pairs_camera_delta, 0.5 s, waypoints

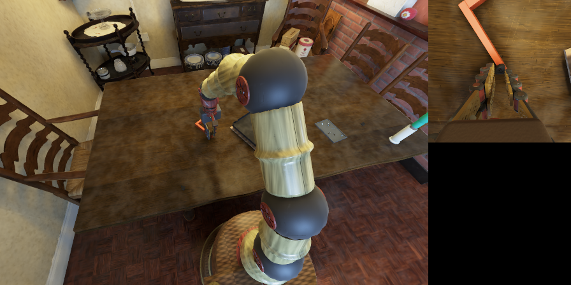R -18 -47 900, 0 57 82, 95 -26 18, 18. Base. Camera 1514, 0 -57 -82

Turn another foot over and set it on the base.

position x=+40 y=-52 z=-25 rotation rx=-0.4 ry=-1.8 rz=-8.3 grip=-7 | base forward=+0 left=+0 turn_left=+0.0
